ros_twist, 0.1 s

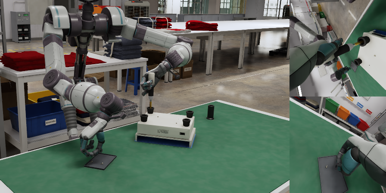R 907 -278 39, 7 -1 -100, 12 -99 2, 0, tips 24 50 133, 28 66 135, 9 54 85. L 681 124 253, 67 -59 -45, 72 66 22, 0, tips 85 -118 97, 31 -51 99, 7 -52 90. Base. Camera 2296 -790 715, -84 47 -26, 48 88 3

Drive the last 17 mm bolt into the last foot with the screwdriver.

right_twist: {linear: {x: -0.027, y: 0.027, z: 0.042}, angular: {x: -0.39, y: 0.00, z: 0.40}}
right_gripper: {position: 0.001}
right_thumb: {thumb_x: 0.000, thumb_y: 0.000, thumb_z: 0.000}
right_index: {index_x: 0.000, index_y: 0.000, index_z: 0.000}
right_middle: {middle_x: 0.000, middle_y: 0.000, middle_z: 0.000}
left_twist: {linear: {x: 0.000, y: 0.000, z: 0.000}, angular: {x: 0.00, y: 0.00, z: 0.00}}
left_gripper: {position: 0.000}
left_thumb: {thumb_x: 0.000, thumb_y: 0.000, thumb_z: 0.000}
left_index: {index_x: 0.000, index_y: 0.000, index_z: 0.000}
left_middle: {middle_x: 0.000, middle_y: 0.000, middle_z: 0.000}
cmd_vel: {linear: {x: 0.000, y: 0.000}, angular: {z: 0.00}}
